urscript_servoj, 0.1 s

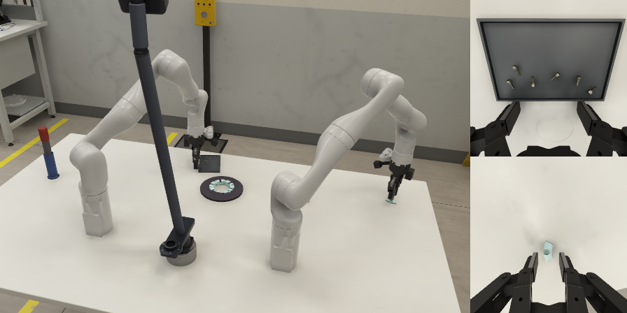R joints -42 52 -4 75 4 53 105, 509 -699 48, 0 0 -100, 93 -38 0, 34. L joints 34 55 26 82 -28 50 76, 585 140 13, -1 0 -100, -97 -25 0, 85. Camera -1001 -411 991, 85 20 -49, 24 -97 2
servoj([-0.7312, 0.9086, -0.0758, 1.3114, 0.0738, 0.9276, 1.8250]) # right
rq_move(153) # right
servoj([0.5944, 0.9545, 0.4548, 1.4331, -0.4824, 0.8731, 1.3234]) # left
rq_move(0) # left

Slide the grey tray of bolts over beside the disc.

servoj([0.6303, 0.9819, 0.4566, 1.3635, -0.4822, 0.9048, 1.3155]) # left
